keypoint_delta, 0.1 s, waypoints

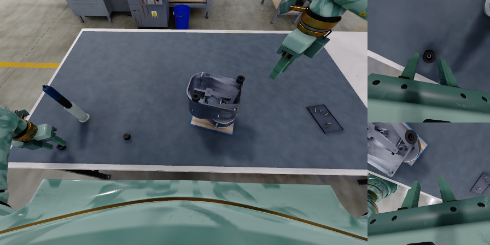R 290 303 336, 0 100 0, 78 0 63, 38. L -530 558 188, 0 100 0, 95 0 32, 41. Base. Head 1 62. Camera 1354, 0 89 46, 100 0 0

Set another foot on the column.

R501500501498500499497501500 L500512500500501501500501501
